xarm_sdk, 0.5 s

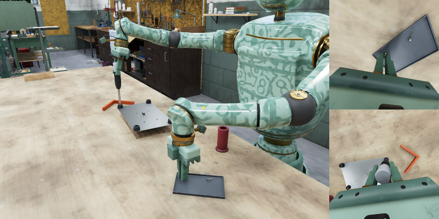R 611 -477 986, 27 0 -96, 0 -100 0, 31. L 614 122 775, 0 0 -100, -1 100 0, 7. Base. Camera 958 655 1251, -44 -82 -37, -88 48 -2
right.set_servo_cartesian([611.5, -477.2, 985.5, -179.9, -15.5, -0.1])
right.set_gripper_position(241)
left.set_servo_cartesian([614.2, 121.9, 775.0, 179.9, -0.3, -179.2])
left.set_gripper_position(54)
base.move(0.0, 0.0, 0.0)

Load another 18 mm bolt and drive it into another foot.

right.set_servo_cartesian([611.8, -477.5, 986.0, -179.9, -15.4, -0.1])
right.set_gripper_position(4)
left.set_servo_cartesian([614.3, 121.9, 774.4, 179.5, 0.0, -179.2])
left.set_gripper_position(30)
base.move(0.0, 0.1, 0.0)
